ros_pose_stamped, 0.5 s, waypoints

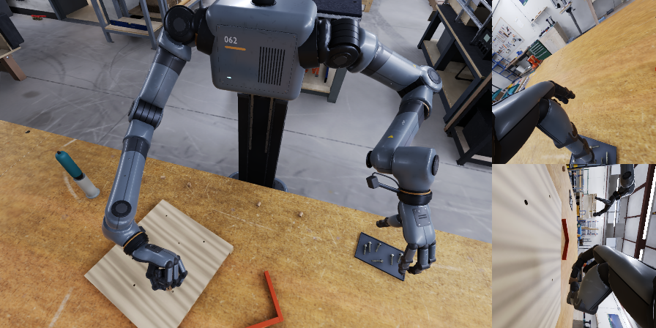R 672 -88 833, 70 37 -61, -29 93 22, 0, tips 17 35 107, 25 57 109, 6 45 64, -14 43 56. L 456 446 951, 0 0 -100, -90 -43 0, 96, tips 17 13 122, 29 -106 123, 6 -107 125, -18 -107 121. Base. Camera 780 136 1542, -63 -15 -76, -25 97 2
right_pose: {position: {x: 0.6722, y: -0.0882, z: 0.8326}, orientation: {x: -0.088, y: 0.894, z: 0.164, w: 0.408}}
right_gripper: {position: 0.0000}
right_thumb: {thumb_x: 0.0170, thumb_y: 0.0345, thumb_z: 0.1074}
right_index: {index_x: 0.0248, index_y: 0.0565, index_z: 0.1086}
right_middle: {middle_x: 0.0056, middle_y: 0.0448, middle_z: 0.0636}
right_ring: {ring_x: -0.0136, ring_y: 0.0428, ring_z: 0.0563}
left_pose: {position: {x: 0.4560, y: 0.4460, z: 0.9512}, orientation: {x: 0.845, y: -0.534, z: 0.000, w: 0.002}}
left_gripper: {position: 0.0960}
left_thumb: {thumb_x: 0.0169, thumb_y: 0.0127, thumb_z: 0.1219}
left_index: {index_x: 0.0291, index_y: -0.1060, index_z: 0.1235}
left_middle: {middle_x: 0.0056, middle_y: -0.1069, middle_z: 0.1246}
left_ring: {ring_x: -0.0180, ring_y: -0.1070, ring_z: 0.1210}
base: {forward: 0.0000, left: 0.0000, turn_left: 0.000}

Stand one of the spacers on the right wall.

right_pose: {position: {x: 0.6722, y: -0.0878, z: 0.8115}, orientation: {x: -0.089, y: 0.894, z: 0.164, w: 0.408}}
right_gripper: {position: 0.0001}
right_thumb: {thumb_x: 0.0181, thumb_y: 0.0397, thumb_z: 0.1049}
right_index: {index_x: 0.0238, index_y: 0.0508, index_z: 0.1054}
right_middle: {middle_x: 0.0056, middle_y: 0.0449, middle_z: 0.0636}
right_ring: {ring_x: -0.0134, ring_y: 0.0421, ring_z: 0.0570}
left_pose: {position: {x: 0.4559, y: 0.4458, z: 0.9510}, orientation: {x: 0.844, y: -0.536, z: -0.001, w: 0.001}}
base: {forward: 0.0002, left: 0.0000, turn_left: -0.001}
